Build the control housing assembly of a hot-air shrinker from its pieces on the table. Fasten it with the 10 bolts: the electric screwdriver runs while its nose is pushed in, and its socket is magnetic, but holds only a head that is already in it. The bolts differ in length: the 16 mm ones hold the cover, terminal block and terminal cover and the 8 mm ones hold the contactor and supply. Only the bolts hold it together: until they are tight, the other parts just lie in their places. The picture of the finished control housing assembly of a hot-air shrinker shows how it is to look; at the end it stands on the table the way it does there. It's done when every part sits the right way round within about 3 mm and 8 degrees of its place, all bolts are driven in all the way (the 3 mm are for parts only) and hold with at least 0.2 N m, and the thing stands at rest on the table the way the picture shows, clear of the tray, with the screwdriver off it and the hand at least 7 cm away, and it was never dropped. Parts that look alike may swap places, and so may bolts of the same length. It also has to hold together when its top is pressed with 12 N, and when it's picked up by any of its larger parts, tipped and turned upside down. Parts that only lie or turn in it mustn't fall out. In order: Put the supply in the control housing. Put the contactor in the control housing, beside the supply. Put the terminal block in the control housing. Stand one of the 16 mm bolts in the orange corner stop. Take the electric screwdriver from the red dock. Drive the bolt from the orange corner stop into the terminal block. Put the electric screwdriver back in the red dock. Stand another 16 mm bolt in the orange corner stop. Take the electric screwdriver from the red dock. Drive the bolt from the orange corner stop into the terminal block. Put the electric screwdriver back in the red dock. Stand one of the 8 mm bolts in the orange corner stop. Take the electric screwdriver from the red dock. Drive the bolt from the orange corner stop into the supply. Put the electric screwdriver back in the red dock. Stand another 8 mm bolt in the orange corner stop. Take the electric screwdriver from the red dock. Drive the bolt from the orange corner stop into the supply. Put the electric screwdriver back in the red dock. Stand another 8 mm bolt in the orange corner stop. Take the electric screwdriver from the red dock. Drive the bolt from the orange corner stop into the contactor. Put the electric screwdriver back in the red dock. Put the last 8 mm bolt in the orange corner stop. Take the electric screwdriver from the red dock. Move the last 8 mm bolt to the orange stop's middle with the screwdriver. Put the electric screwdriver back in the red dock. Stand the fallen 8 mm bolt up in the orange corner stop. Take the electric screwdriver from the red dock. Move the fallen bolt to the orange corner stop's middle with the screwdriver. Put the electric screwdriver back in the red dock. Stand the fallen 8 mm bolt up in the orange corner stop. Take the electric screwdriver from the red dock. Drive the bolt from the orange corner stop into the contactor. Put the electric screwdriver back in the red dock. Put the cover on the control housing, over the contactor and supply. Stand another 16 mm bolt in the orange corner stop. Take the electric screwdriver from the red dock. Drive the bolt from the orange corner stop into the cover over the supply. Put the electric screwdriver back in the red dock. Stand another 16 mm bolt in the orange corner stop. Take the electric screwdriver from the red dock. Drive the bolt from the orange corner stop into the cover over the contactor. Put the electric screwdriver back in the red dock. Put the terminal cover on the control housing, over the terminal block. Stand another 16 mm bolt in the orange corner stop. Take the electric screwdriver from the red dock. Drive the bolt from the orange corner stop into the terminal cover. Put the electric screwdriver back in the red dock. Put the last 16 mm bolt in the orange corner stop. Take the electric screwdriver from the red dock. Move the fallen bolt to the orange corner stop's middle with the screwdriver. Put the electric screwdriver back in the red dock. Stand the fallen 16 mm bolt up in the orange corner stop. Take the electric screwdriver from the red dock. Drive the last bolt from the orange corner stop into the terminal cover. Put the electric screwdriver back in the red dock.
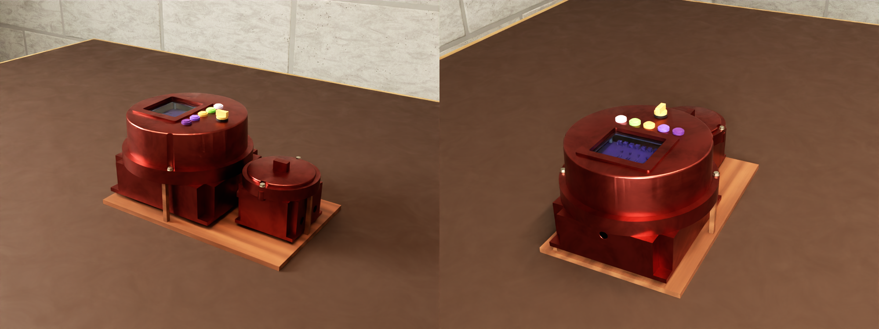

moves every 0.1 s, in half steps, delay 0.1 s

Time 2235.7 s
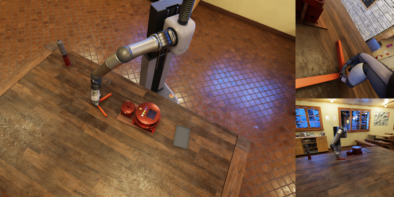C558 R443787410499600496491496400000t514534590i516545590m506537559r491534553e489686430

Rt500499500i500501501m500500501r500500501
Rt500496501i499505501r500500503
Rt500495501m499501503
Rm499500502r500500502
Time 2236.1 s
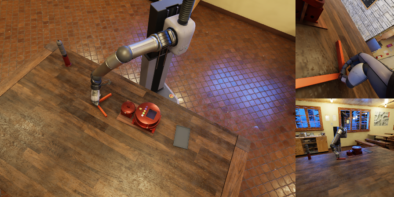C558 R443787410499600497491496400000t514533590i516546591m506536559r491534553e489686430

Rt500498500i500502500
Rt500498500i500502500m500500501
Rm500500501
hold
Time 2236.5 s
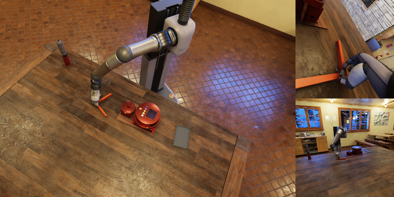C558 R443787410499600497491496400002t514529591i515550592m505537561r491534555e489686430

Rm500500501
R503496501
R503490501
R501482502
R499476503
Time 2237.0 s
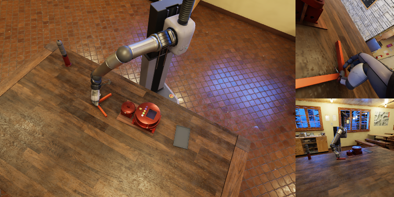C558 R443786410499600497491496400004t514528591i515551592m505537562r491534555e489686430

R497472502
R494470499
R496476500
hold
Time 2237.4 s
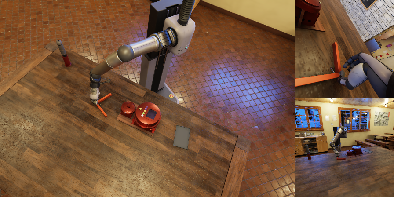C558 R442781410499600497492496400004t514528591i515551592m505537562r491534555e490683429

hold
R500496500
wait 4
R503500501
hold
hold
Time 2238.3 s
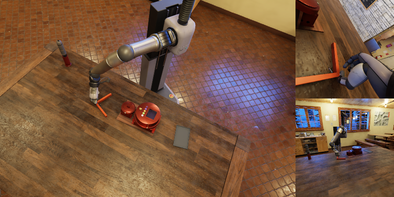C558 R442780410499600497492497400004t514528591i515551592m505537562r491534555e490682429

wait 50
R507496503
R514492510
R528486523
R544480536
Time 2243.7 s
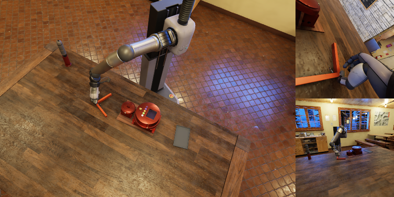C558 R442780411499600497491496400004t514528591i515551592m505537562r491534555e491682429

R555476543
R560472547
R555472543
R543476535
